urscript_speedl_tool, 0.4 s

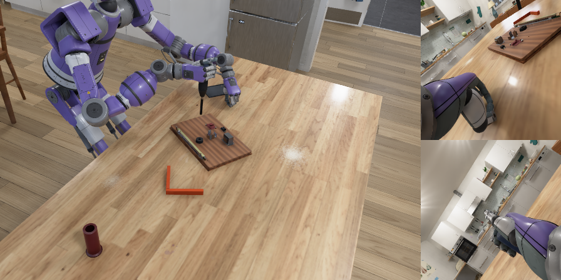R 75 640 1298, 83 -8 55, 55 -5 -83, 0, tips 66 95 80, 21 38 78, 5 35 75, -11 33 73. L 167 962 1508, 3 100 -6, -44 7 90, 0, tips 18 -39 106, 20 -52 107, 7 -45 63, -10 -43 56. Base. Camera 1717, 5 62 79, 100 -8 0

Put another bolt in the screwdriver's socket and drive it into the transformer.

speedl(in_tool([0.000, 0.000, 0.000, 0.00, 0.00, 0.00]), a=5) # right
rq_move(255) # right
set_thumb([0.000, 0.000, 0.000]) # right
set_index([0.000, 0.000, 0.000]) # right
set_middle([0.000, 0.000, 0.000]) # right
set_ring([0.000, 0.000, 0.000]) # right
speedl(in_tool([-0.001, -0.003, -0.028, 0.01, -0.03, 0.02]), a=5) # left
rq_move(255) # left
set_thumb([0.000, 0.000, 0.000]) # left
set_index([0.000, 0.000, 0.000]) # left
set_middle([0.000, 0.000, 0.000]) # left
set_ring([0.000, 0.000, 0.000]) # left
set_base([0.000, 0.000, 0.000])
